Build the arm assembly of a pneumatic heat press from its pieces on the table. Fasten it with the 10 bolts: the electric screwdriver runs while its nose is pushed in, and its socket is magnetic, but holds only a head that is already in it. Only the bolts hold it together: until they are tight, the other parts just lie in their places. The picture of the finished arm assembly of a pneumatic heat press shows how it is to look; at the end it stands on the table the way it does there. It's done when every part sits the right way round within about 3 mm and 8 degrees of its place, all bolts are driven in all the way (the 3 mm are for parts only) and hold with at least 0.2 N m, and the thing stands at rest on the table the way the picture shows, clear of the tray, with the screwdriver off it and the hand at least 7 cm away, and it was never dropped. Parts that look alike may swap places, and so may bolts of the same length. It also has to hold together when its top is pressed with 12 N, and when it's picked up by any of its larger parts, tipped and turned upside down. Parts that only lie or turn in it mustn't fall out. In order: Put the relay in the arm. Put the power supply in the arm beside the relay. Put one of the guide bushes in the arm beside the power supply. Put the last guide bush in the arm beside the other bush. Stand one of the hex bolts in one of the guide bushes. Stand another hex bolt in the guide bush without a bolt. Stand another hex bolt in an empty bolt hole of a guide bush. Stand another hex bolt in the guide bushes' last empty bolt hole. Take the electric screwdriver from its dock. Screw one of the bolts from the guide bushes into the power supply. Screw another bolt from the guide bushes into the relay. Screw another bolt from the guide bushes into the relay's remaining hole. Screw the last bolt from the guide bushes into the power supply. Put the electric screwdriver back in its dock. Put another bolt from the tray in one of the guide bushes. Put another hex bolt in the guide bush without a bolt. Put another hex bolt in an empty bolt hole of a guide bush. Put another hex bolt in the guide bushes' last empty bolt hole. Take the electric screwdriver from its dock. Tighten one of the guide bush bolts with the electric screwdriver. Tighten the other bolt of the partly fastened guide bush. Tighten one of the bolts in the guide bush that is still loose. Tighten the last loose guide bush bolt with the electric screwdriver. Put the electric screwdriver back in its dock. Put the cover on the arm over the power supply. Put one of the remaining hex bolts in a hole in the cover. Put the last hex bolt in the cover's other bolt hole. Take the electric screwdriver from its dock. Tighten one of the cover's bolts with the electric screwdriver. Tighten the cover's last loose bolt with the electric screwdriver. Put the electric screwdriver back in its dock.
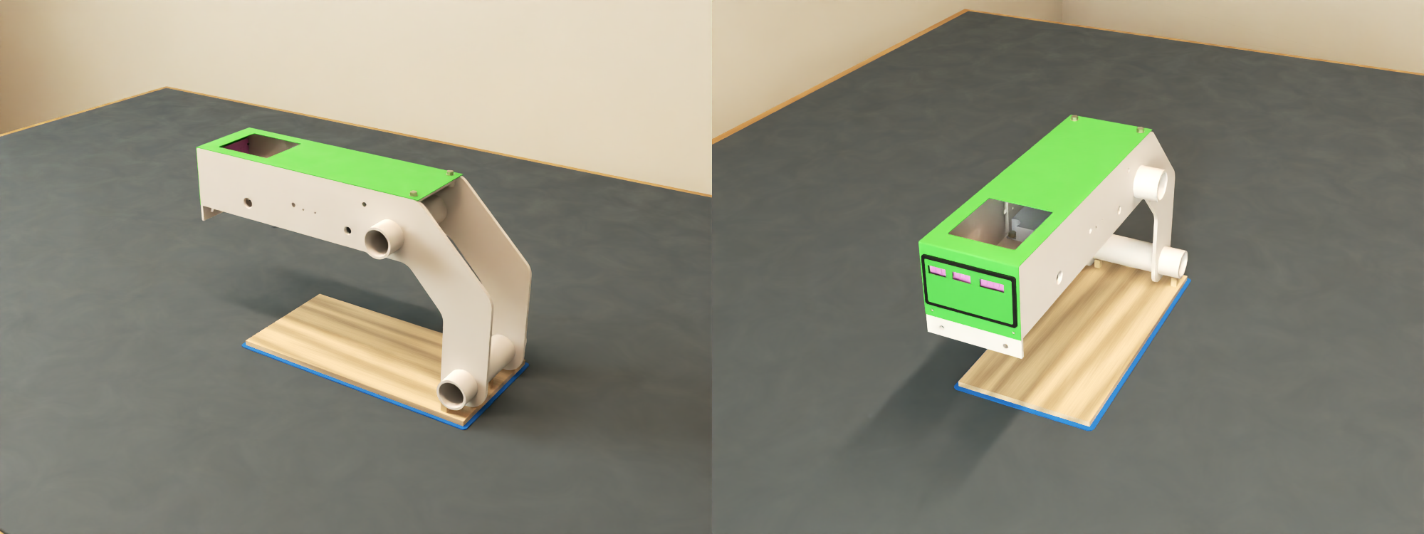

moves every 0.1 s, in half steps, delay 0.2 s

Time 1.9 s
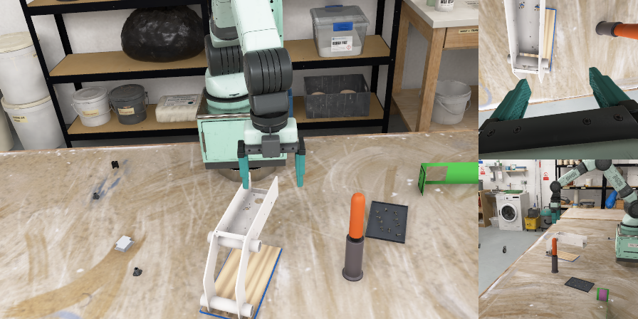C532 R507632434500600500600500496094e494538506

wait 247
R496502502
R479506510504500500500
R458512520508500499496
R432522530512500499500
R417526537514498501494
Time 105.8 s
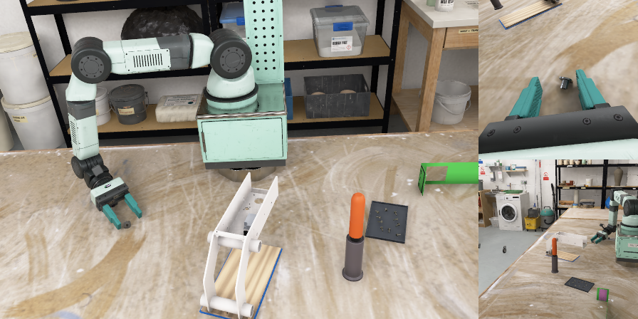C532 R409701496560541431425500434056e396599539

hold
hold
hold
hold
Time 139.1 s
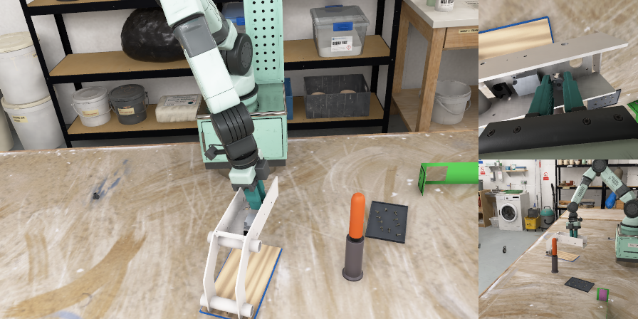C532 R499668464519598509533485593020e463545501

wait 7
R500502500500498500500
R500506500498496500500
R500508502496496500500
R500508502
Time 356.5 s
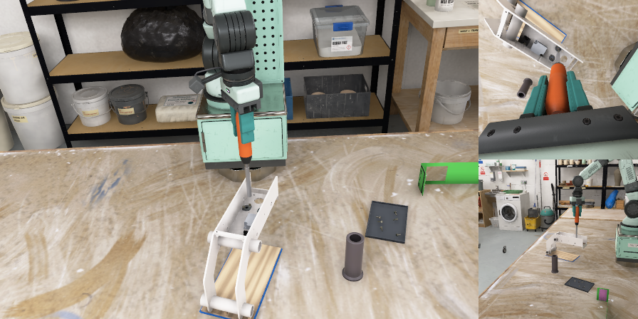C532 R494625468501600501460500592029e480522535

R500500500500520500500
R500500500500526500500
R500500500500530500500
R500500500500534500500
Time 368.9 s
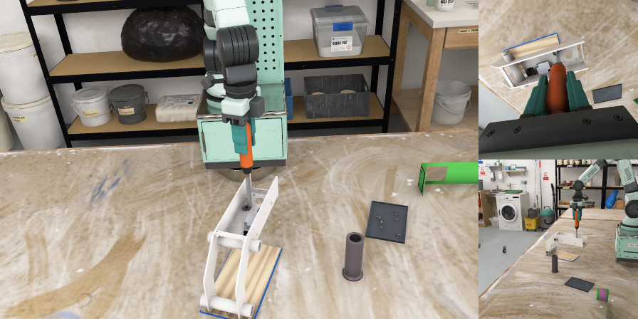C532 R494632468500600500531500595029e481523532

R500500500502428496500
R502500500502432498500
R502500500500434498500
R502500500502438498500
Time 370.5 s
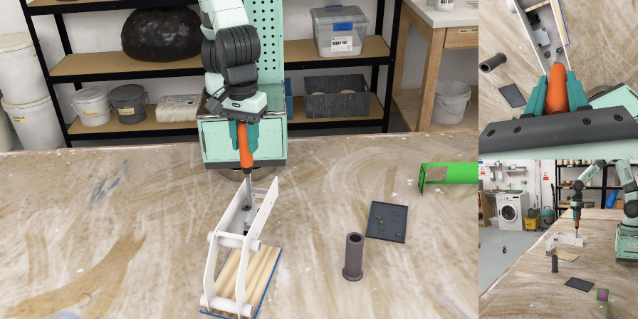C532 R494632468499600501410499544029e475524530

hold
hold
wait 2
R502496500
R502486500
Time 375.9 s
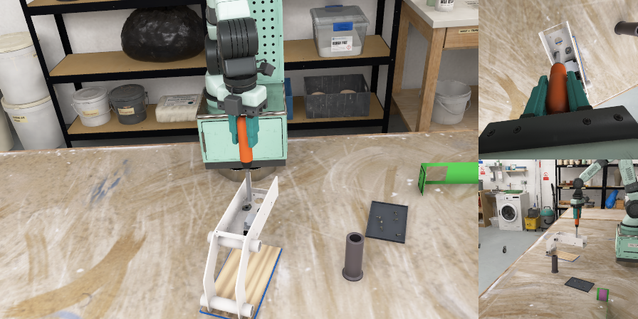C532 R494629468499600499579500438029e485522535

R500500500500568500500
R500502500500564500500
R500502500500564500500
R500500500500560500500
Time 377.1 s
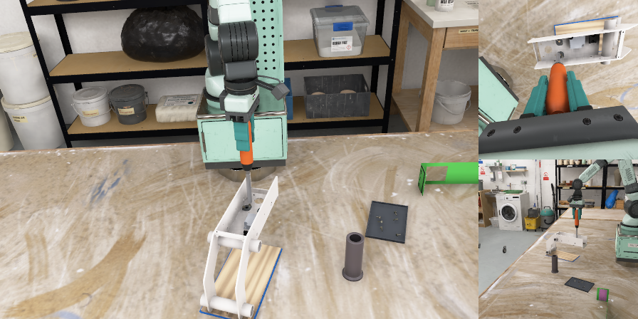C532 R494630468500600501465500406029e489523533

R500500500500526500500
R500500500500520500500
R500500500500516500500
R500498500500512500500
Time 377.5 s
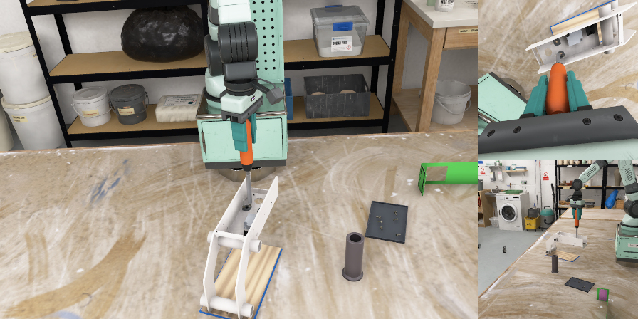C532 R494630468500600501447500415029e489523533

R500498502500508500500
hold
hold
hold
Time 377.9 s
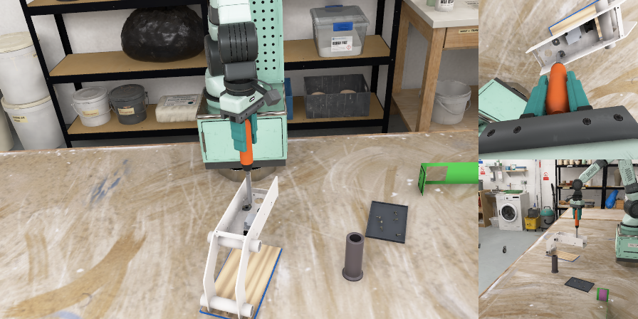C532 R494630468500600501442500418029e489523533

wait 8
R500500498
hold
R498500496
R498500498
hold
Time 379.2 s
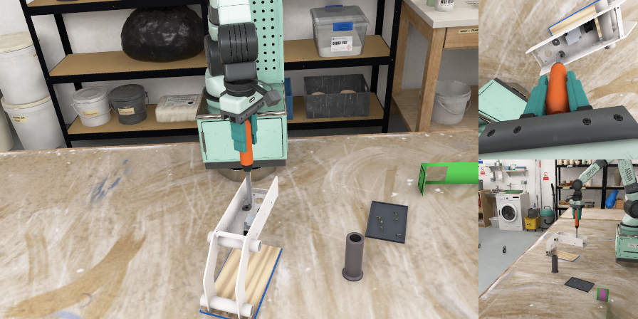C532 R494630468500600501442500418029e489523533

R500502500
R500504500
R500506500
R500504500
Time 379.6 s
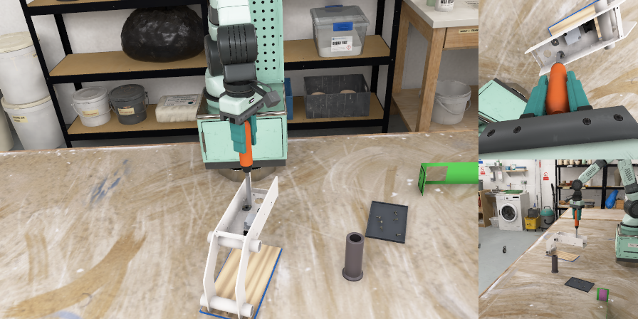C532 R494631468500600501442500418029e489523532

R500498500
hold
hold
hold
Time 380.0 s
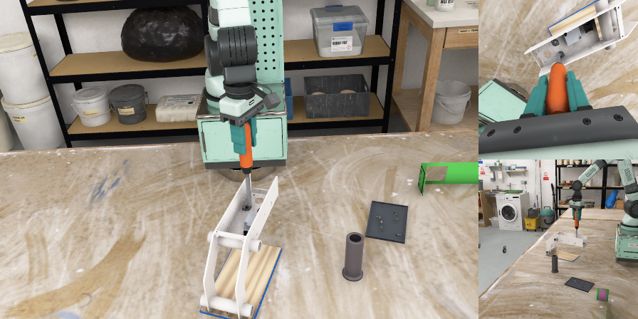C532 R494632468500600501442500418029e489523532

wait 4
R502500500
hold
R502502500
R502502502
R500502504
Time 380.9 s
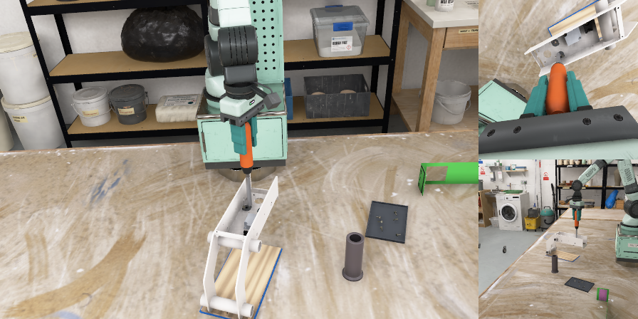C532 R494632468499600501442500418029e490523532

hold
R498500502
R498500500
hold
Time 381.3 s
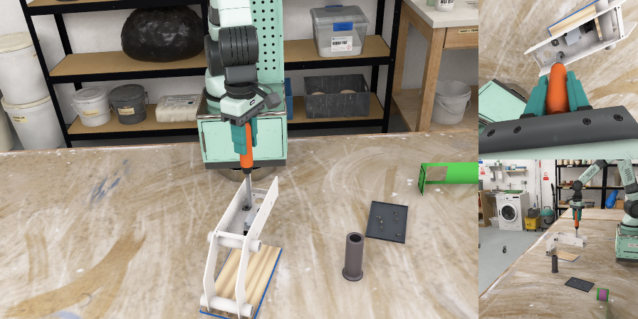C532 R494632468499600500442500418029e489523533

R498502498
R500502498
R502500498
hold
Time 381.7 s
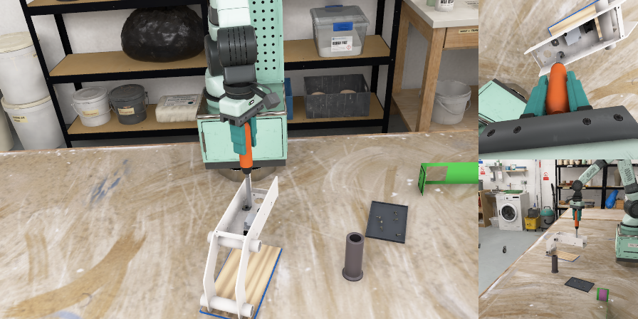C532 R494632468500600501442501418029e489523532

R502500500
hold
R500500502500486500500
R500500502500450500500
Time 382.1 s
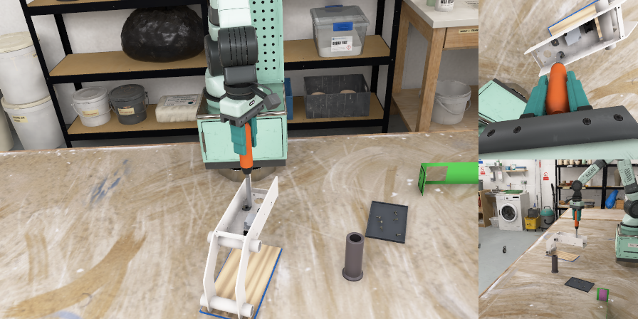C532 R494632468499600501442500418029e490523532

R500500500500420500500
R498500500502406500500
R498502500502408498500
R500502500500408500500
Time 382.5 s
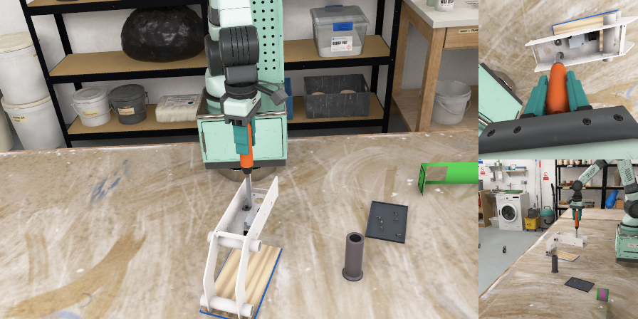C532 R494632468499600501481500402029e488523532

R500500500500408500500
R500500500500424500500
R500500500500460500500
R500500500500488500500
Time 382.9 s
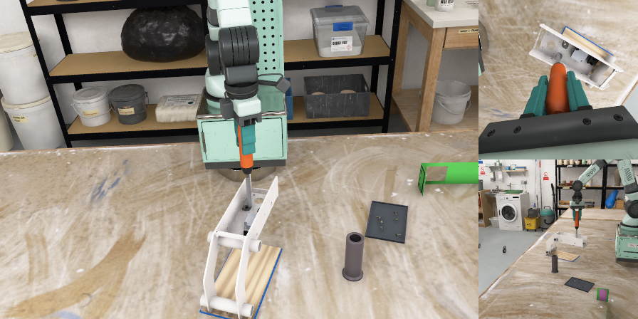C532 R494632468500600501546501411029e486523532

hold
hold
Re510500499
R500500500500498500500
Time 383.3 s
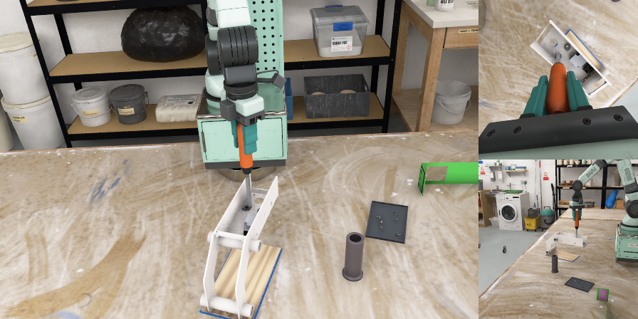C532 R494632468499600501556501417029e486523532

R500500502498494500500
R498500502498490500500
R500500500500484500500
R500500498500478500500
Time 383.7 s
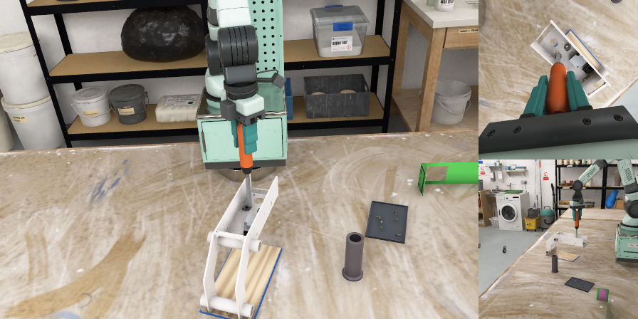C532 R494632468499600500559500419029e487523533

R500500500500474500500
R500500500500468500500
R500500500500462500500
R500500500500458500500
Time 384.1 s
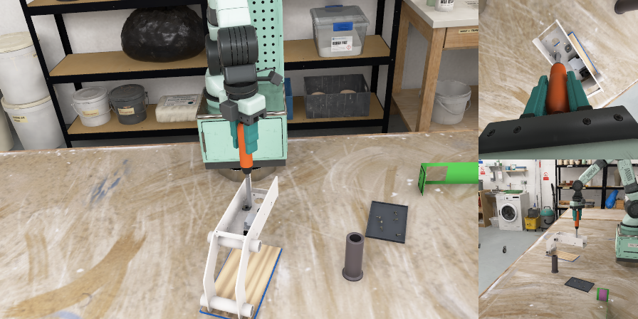C532 R494632468500600500573500432029e487523532

R500500500500454500500
R500500500500450500500
R500500500500444500500
R498500500500442500500
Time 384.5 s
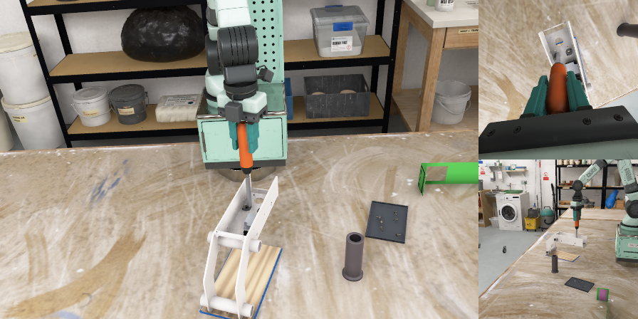C532 R494632468499600500592501461029e486523532

R500500500500438500500
R500500500500434500500
R500500500500432500500
R500500500500428498500
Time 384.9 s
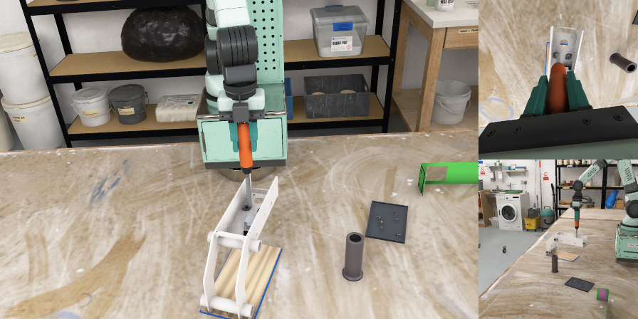C532 R494632468499600500600501506029e484523532

R500500500500426500500
R500500500500426500500
R500500500500424498500
R500500500500424498500
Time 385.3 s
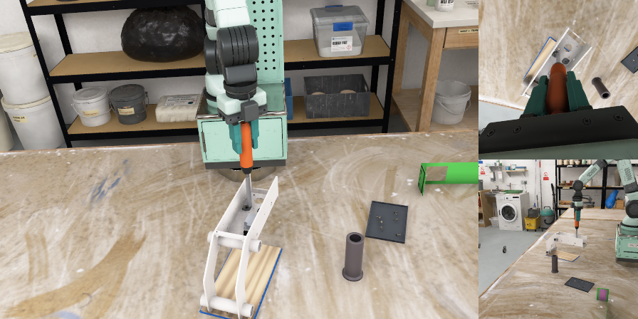C532 R494632468500600500582500557029e483523532

R502500500500422500500
R502500500500424500500
R500500498500424498500
R500500498500424498500
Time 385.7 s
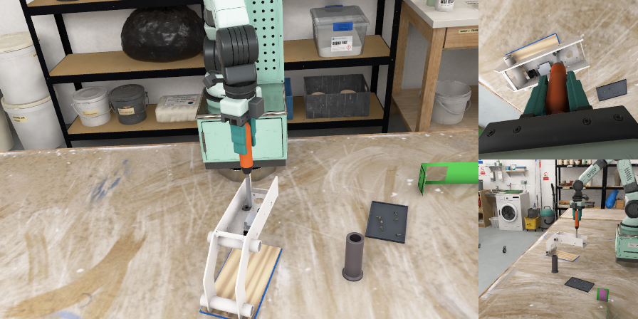C532 R494632468499600500539500592029e481523532

R502500500500424498500
R502500500500428498500
R500500500500430498500
R500500500500432498500
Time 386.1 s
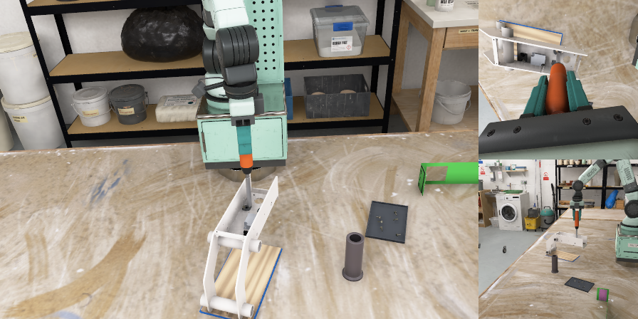C532 R494632468500600500484500599029e479524531

R502500500500436498500
R502500500500440498500
R500500500500442498500
R500500500500446498500
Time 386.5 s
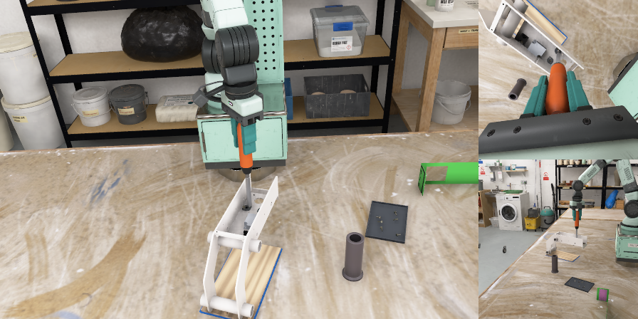C532 R494632468500600500440500580029e477524531

R502500500500450498500
R502500500500456500500
R502500500500460498500
R500500500500466498500
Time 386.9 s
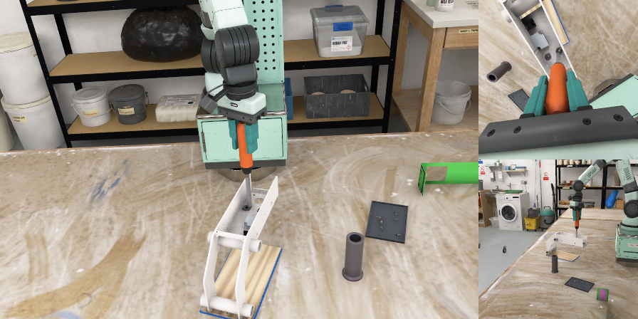C532 R494632468500600500415500553029e475524531

R500500500500470498500
R500500500500478498500
R502500500500482500500
R502500500500488500500
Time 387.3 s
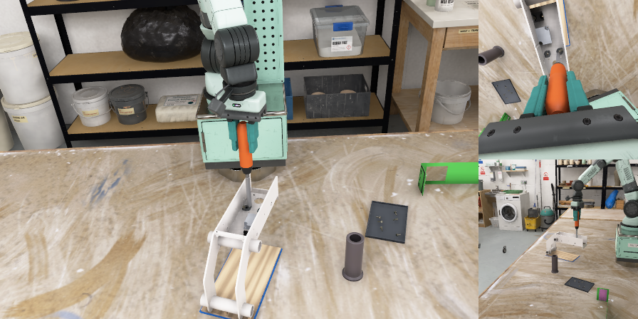C532 R494632468500600500405500533029e474524530

R500500500500494498500
hold
hold
hold
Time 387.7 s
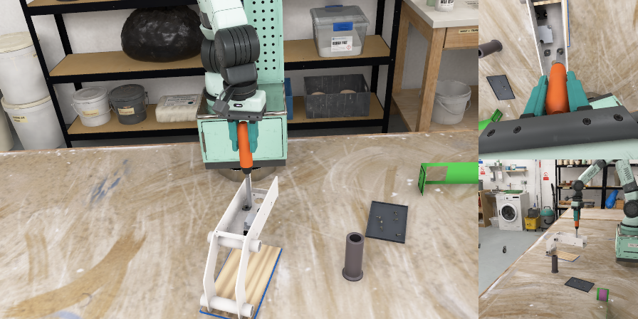C532 R494632468500600500404500527029e474524530

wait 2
R502494500
R502482500
R500468500
R500460500
R500468500
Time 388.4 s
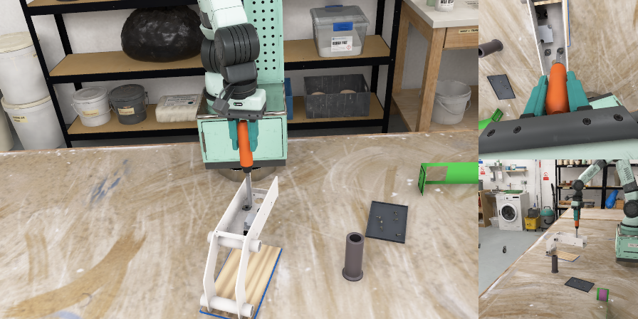C532 R494630468500600500404500527029e475524533

hold
R500496498
hold
hold
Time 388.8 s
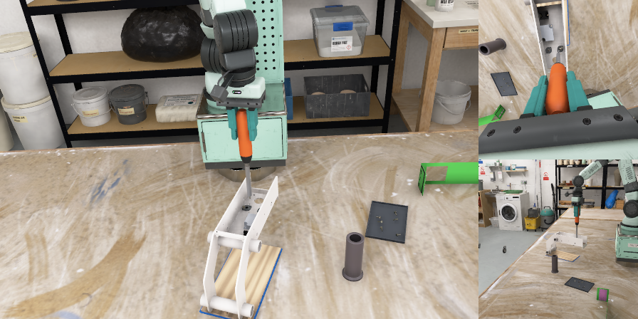C532 R494625468500600500404500527029e475523535

hold
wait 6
R497500488500510500500
R496500474500524500500
R495500466502534500500
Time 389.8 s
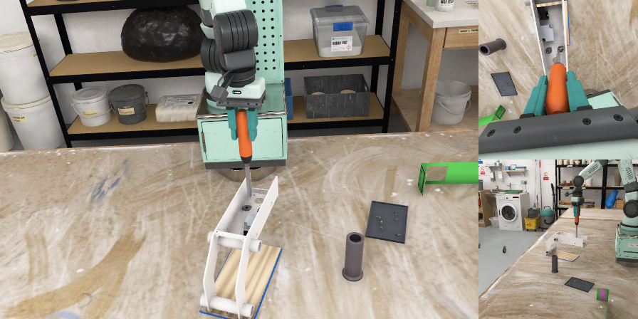C532 R494625468500600500404500528029e475523534

R495500464500536500500
R493500462500536500500
R495500462500534500500
R493502464500534500500
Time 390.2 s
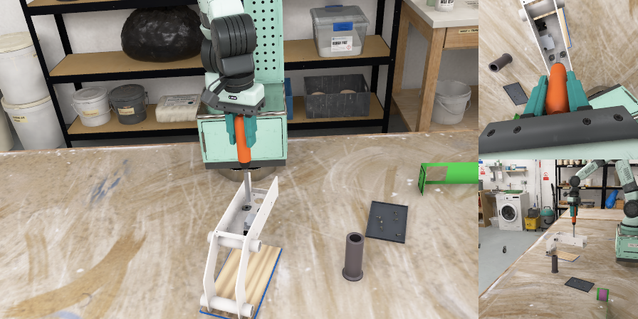C532 R493625461501600500413500550029e474526528

R493502464498534500500
R493500464498536500500
R495500464500536500500
R495500464500536500500
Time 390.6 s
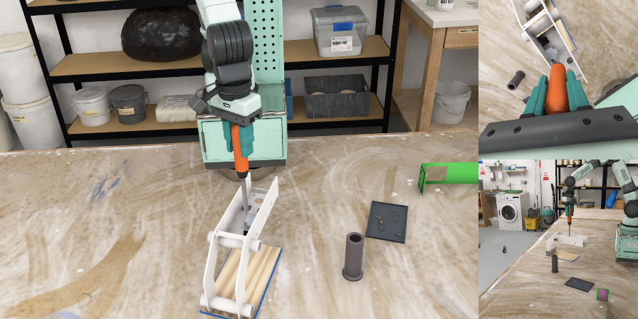C532 R491626453501600500429501571029e473528522

R493502464500534500500
R495506470500530500500
R496510476500524500500
R497512484500514500500
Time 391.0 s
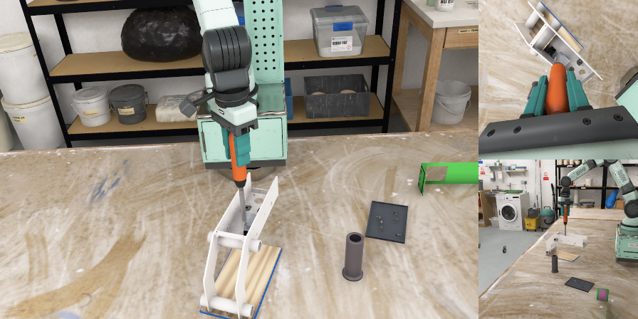C532 R490626445501600500450500587029e473532516

R499510494
R500508498500502500500
R500506500
hold
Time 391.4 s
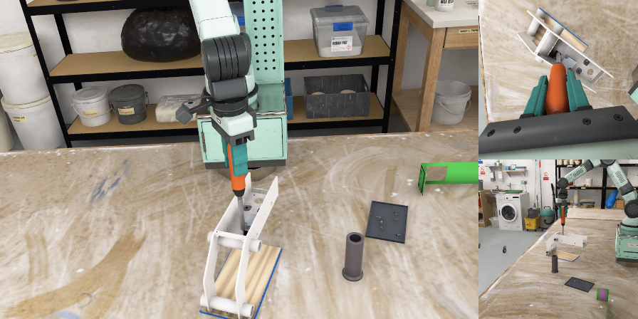C532 R489629443501600500458500591029e473533513

hold
hold
hold
hold
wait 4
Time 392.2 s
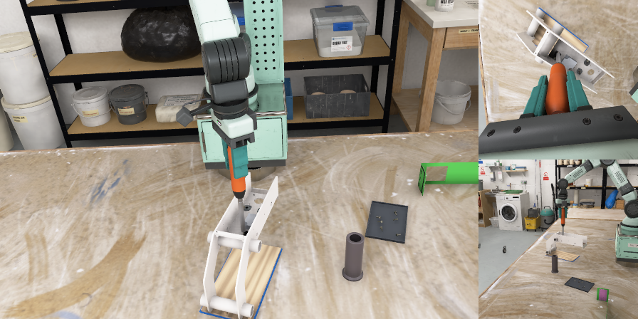C532 R489629443501600500458500591029e473533513

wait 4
R500502500
R500504500
R500504500
R500504502
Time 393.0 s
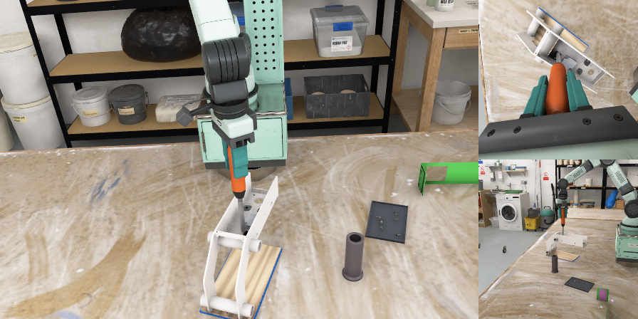C532 R489630442501600500458500591029e473533513

R500504502
R500504500
R500504500
R500504500
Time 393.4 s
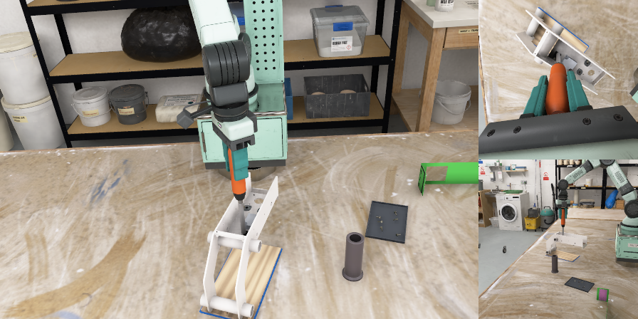C532 R489631443501600500458500591029e473534513

R500504500
R500504500
R500502500
R500498500
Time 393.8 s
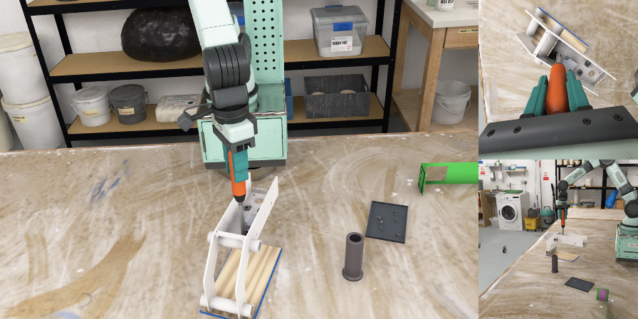C532 R489632443501600500458500591029e473534512

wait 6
R500504500
R500510500
R500514500
hold
R500510500
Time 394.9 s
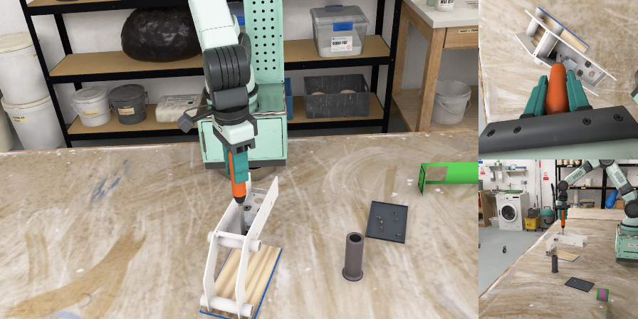C532 R489633443501600500458500591029e473534512

hold
hold
hold
hold
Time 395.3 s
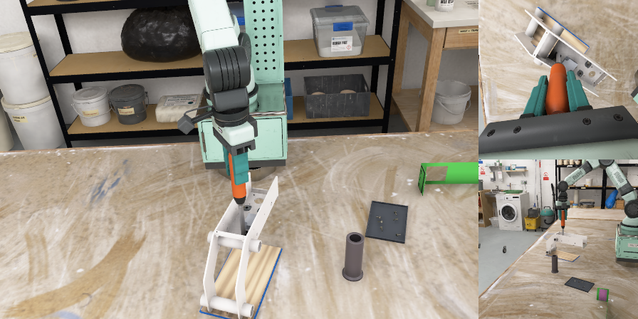C532 R489633442501600500458500591029e473534511

R500510500
hold
hold
hold
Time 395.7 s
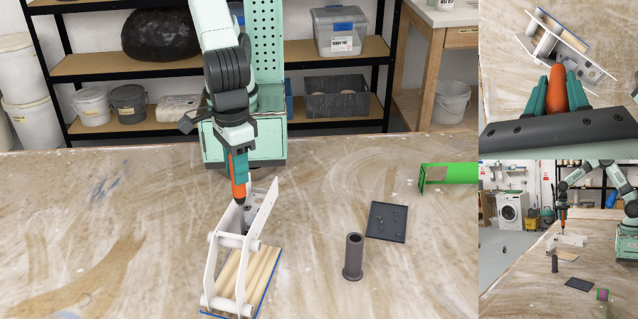C532 R489633442501600501458500591029e473535511

hold
hold
hold
hold
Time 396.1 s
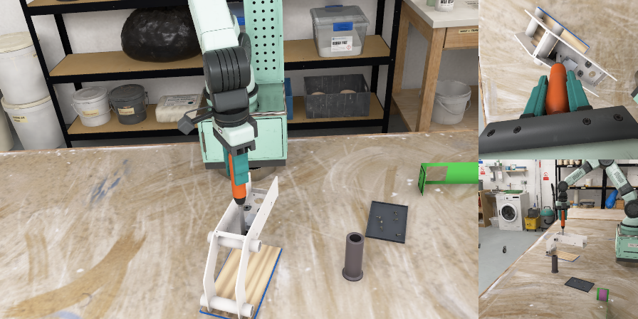C532 R489634442501600501458500591029e473535511

hold
hold
hold
hold
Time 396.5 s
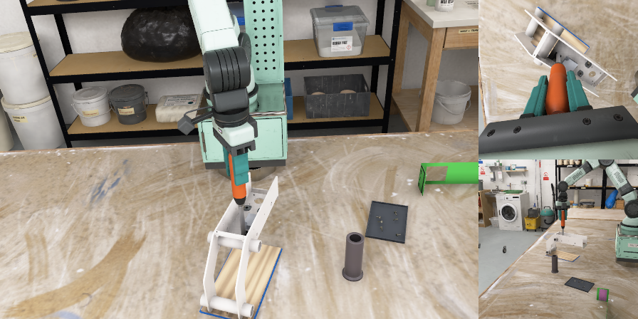C532 R489634442501600501458500591029e473535511

R500510502
hold
R500508500
hold
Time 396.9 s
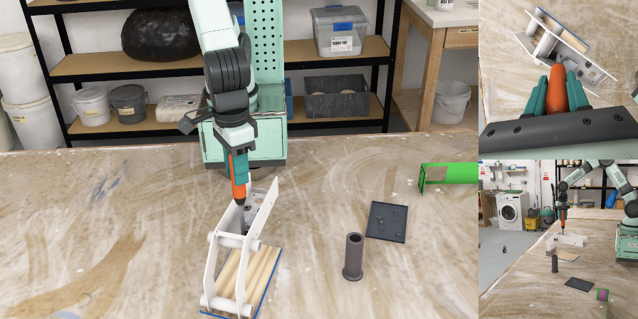C532 R489634443501600500458500591029e473534511

hold
hold
hold
hold
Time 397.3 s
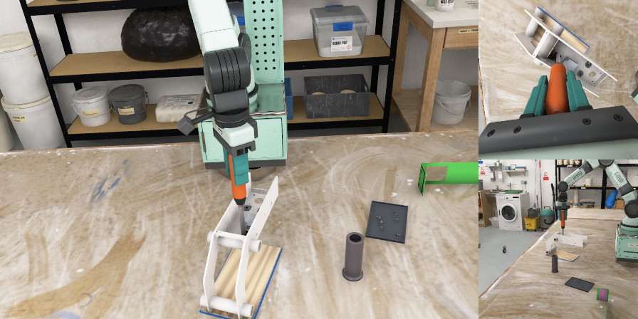C532 R489634442501600501458500591029e473535511

R500510502
hold
R500508500
hold
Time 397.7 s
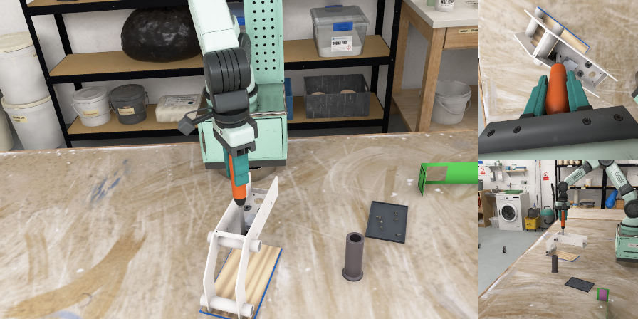C532 R489634443501600500458500591029e473535511

hold
hold
hold
hold
